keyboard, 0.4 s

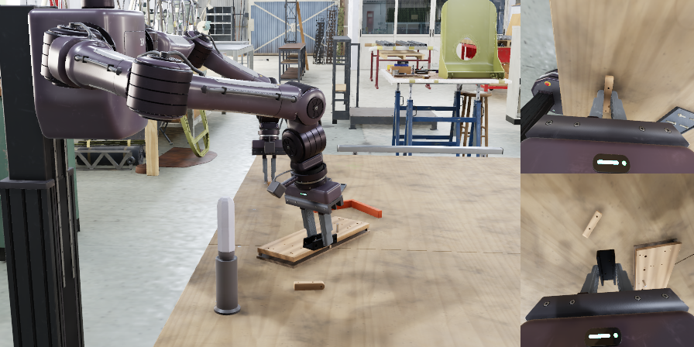R 117 419 1265, 17 97 17, -71 0 71, 29. L 28 488 2072, 1 97 -23, 100 0 3, 12. Base. Camera 1265, 0 22 97, 100 0 0

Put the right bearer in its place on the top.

R> d16 r8 w88 q3 x29 L> x12
